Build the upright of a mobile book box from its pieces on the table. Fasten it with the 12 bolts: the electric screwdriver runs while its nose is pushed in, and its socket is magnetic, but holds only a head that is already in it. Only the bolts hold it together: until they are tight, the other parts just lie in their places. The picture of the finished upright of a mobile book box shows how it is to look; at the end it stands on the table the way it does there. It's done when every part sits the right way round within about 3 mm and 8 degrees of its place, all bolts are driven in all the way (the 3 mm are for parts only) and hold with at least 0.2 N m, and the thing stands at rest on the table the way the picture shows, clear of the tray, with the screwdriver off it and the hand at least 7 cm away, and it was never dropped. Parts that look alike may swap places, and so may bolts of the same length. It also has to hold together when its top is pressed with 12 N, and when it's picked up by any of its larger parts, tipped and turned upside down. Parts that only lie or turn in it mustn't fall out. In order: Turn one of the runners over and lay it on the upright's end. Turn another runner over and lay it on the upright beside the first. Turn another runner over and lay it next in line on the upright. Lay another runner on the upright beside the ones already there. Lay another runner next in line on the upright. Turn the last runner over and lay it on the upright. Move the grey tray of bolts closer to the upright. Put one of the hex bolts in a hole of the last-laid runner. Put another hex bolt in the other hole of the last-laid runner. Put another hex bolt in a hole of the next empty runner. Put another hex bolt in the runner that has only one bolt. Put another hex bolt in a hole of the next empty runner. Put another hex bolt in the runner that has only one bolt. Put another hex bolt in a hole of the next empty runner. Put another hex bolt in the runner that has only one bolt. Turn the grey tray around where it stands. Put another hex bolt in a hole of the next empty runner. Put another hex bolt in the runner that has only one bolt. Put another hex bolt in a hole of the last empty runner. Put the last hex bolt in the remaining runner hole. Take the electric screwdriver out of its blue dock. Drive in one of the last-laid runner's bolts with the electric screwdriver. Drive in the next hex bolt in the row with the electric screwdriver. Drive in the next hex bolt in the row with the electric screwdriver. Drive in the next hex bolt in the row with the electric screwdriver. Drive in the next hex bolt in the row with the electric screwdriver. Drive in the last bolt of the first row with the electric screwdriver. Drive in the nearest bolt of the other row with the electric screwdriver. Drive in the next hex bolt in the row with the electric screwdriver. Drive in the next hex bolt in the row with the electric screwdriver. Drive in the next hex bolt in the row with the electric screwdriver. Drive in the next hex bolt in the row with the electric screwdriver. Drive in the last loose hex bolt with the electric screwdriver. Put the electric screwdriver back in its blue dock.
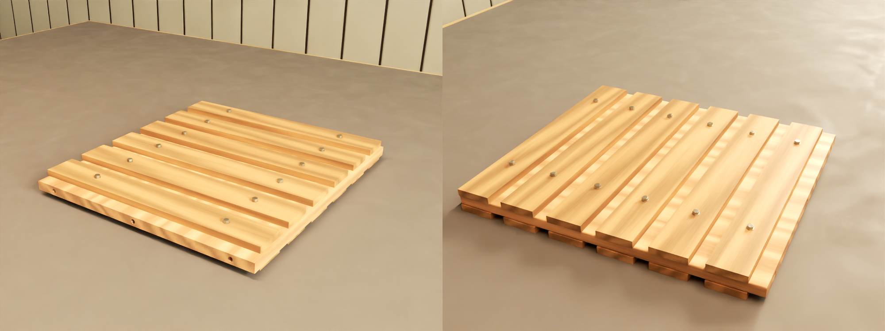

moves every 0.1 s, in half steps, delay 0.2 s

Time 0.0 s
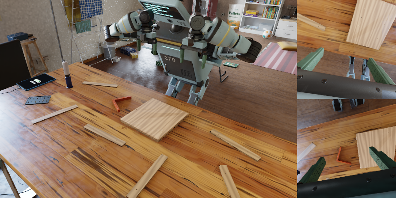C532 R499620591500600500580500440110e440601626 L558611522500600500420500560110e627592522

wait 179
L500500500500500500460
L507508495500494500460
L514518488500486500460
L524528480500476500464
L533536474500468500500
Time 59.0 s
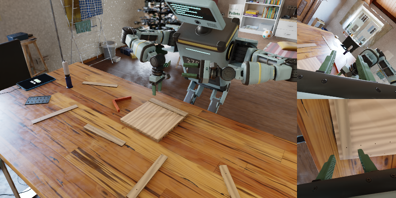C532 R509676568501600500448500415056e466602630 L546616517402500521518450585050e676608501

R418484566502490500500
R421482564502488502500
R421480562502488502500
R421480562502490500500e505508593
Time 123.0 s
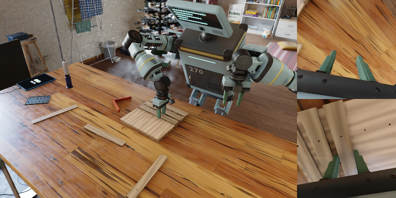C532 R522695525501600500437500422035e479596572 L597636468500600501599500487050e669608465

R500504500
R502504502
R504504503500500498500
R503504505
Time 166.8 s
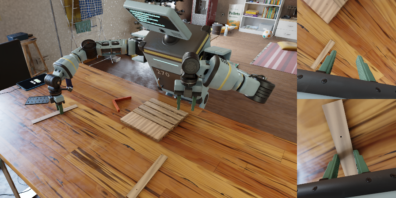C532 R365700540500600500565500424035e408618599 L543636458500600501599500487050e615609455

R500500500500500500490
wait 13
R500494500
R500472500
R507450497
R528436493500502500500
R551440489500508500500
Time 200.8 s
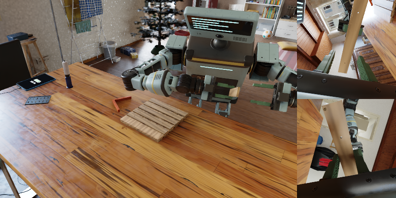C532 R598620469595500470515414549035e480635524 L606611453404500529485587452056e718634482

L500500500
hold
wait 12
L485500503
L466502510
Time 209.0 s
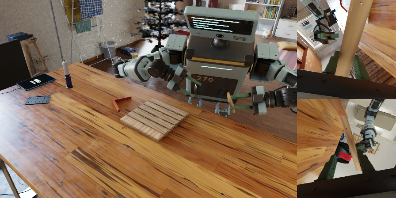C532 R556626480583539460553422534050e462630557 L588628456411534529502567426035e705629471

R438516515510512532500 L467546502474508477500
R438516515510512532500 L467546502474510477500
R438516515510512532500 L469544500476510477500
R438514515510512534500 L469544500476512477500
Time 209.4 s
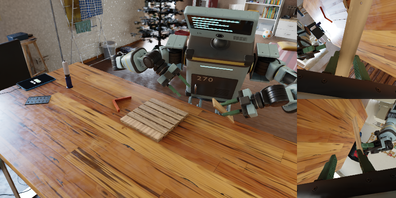C532 R541629484564563456576438521050e460623563 L580639456422557525507548412035e696626466

R438514515510512532500e497474516 L469546502476514475500e447474480
R436514516510512532500 L467546500476514475500
R434514518510514532500 L467544500478514476500
R434514518510514534500 L469544502478514476500
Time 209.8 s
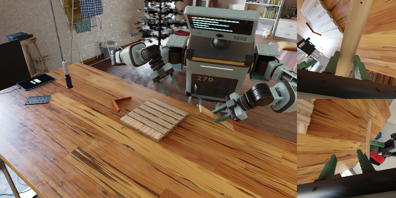C532 R529632487545578456589455511050e459618567 L574648456434572522505533406035e684621461

R436512516510512532500 L469542502478516476500
R440510515510512532500 L469542502480516476500
R449510513509510526500 L469542502482518474500
R461508511507508520500 L471542501482518474500
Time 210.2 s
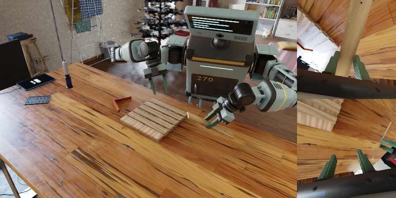C532 R514635491520589459597477499050e459616569 L567658457451586516498517402035e670618459

R478504508504504511500 L471542501482518474500
R493500503 L471542501482518474500
R500500500500500502500 L469540502484520475500
L469538500486520475500
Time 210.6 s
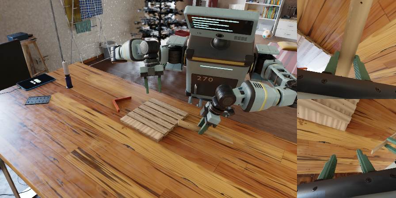C532 R509636492510592461599487495050e459616569 L561667457471595510486506401035e653615459

R500500500 L469538500487520473500
L471538501489518473500
L477530502492514478500
L484522501493512484500
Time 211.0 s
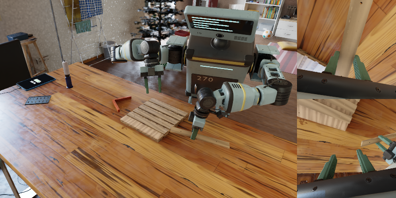C532 R509636492510592461599487495050e459616569 L554676457492600504472501404035e635615463

L492514500496508491500
hold
hold
hold
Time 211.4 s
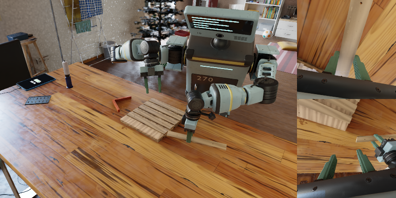C532 R509636492510591461599487495050e459616569 L552679457500600501466501406035e628616466

hold
B500498498
B499494493
B498488485
B496482478
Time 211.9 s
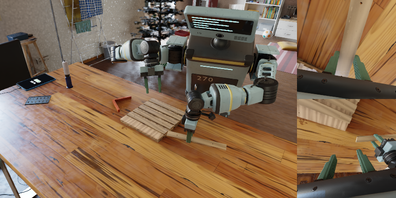C532 R508636493510592461599487495050e458616571 L551679457499600501466501406035e627616466

B495477471
B494472466
B494469461
B493466458
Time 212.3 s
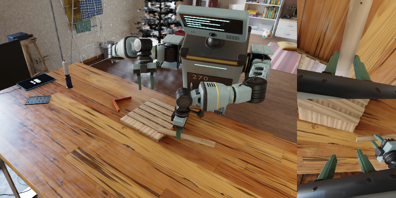C532 R495636505507592460598487487050e449616588 L535679466500600501459501409035e609616469

B492466457
B492466458
B493467459
B494470462
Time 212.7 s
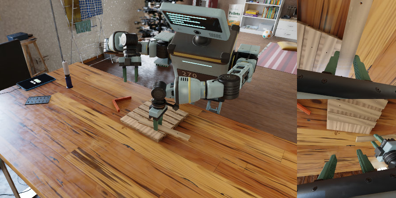C532 R473636527502591460596487475050e439616616 L508679484500600501448501415035e582616478

B495474467
B495478472
B496483478
B498489486
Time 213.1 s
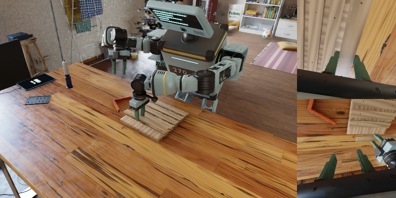C532 R457636548497591460593487465050e433616639 L487679502500600501439501421035e561616487

hold
hold
R503500496
hold
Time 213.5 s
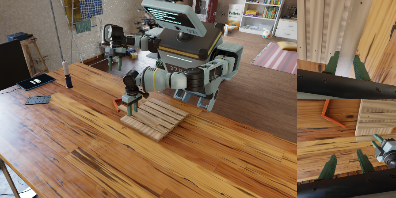C532 R453636556496591460591487461050e432616645 L481679508500600501436501423035e556616489

hold
hold
hold
hold
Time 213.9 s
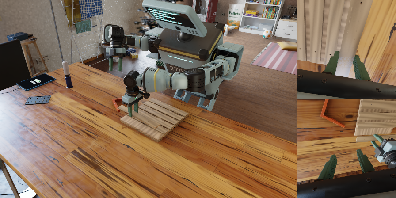C532 R453636555496591460591487461050e432616644 L482679508500600501436501423035e556616489

hold
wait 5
L505514497
L512534492
L515550486500498500500
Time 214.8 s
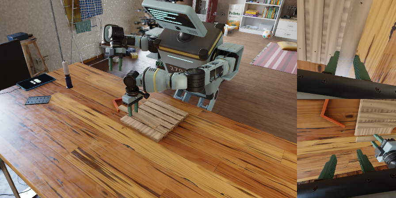C532 R453636555496591460591487461050e432616644 L482679507500600501436501423035e556616489

L517554485
L514548488
L507536495
L502524498
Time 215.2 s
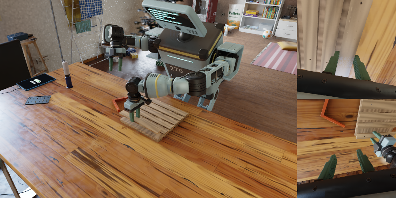C532 R453636555496591460591487462050e432616644 L485690505500600501437501422035e559622487

L502516498
L500510498
L500506500
L498504500
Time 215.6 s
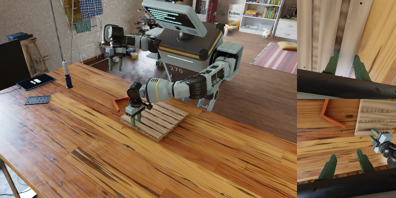C532 R453636555496591460591487461050e432616644 L486695504500600501437501422035e559624487

L496502497
L498500498
L500500500
L502500502
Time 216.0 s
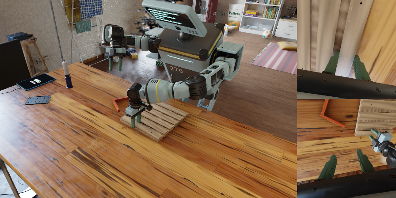C532 R453636555496591460591487461050e432616644 L485695504500600501437501422035e559625487

L503500505
L504500503
L500502500
hold
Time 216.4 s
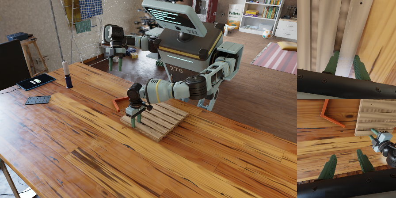C532 R453636555496591460591487461050e432616644 L486695504500600501437500423035e559625487

hold
L500502500
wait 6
L500502500500500500514
L500502500500500500506
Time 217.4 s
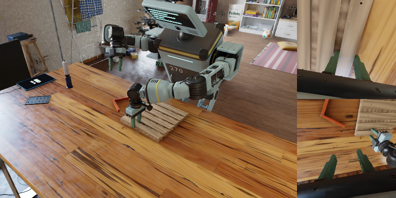C532 R453636555496591460591487461050e432616644 L486696504500600501437501422035e559625487

hold
hold
hold
hold
hold
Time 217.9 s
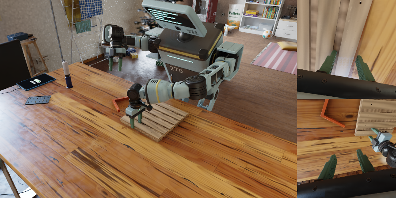C532 R453636555496591460591487461050e432616644 L485696504500600500437500422049e559625487

hold
hold
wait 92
R496500499500504498540 L500490500
R490500500501510494540 L500474500
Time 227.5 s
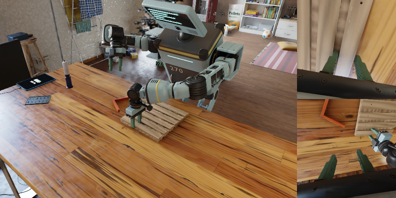C532 R453636555496591460591487461050e432616644 L486696504500600501437501422041e559625487

R481500503500518492540 L500454500
R471500505500526488540 L500434502
R466500506501530486528 L500424500
R467500504501532486500 L500424500
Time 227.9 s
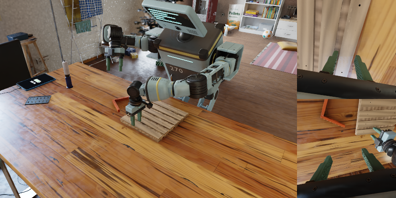C532 R450636556496592460586483453089e432616646 L486689504500600501437501422041e560620486

R467500504499534486500 L500434500500500500500
R465500504499534484500 L500448500
R465500504501532484500 L500468500
R467502504501532486500
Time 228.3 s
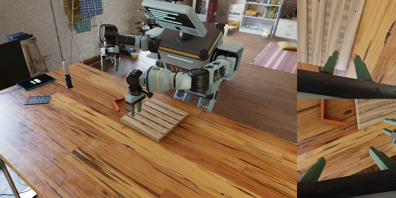C532 R443636557497592461570474433110e433616648 L486673504500600500437500422041e561612486

R467502504501532486500 L500498500
R465500504501532486500
R467500504501532486500
R467502504503534486500
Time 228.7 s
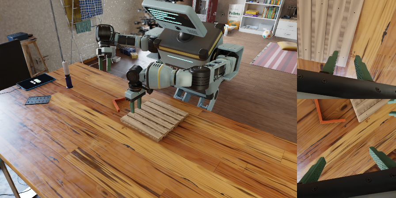C532 R435636557499593462548467419110e433617649 L486670504500600501437500422041e561611486

R467500504503534486500
R465500504501532486500
R465500504501532486500
R467500504501532486500
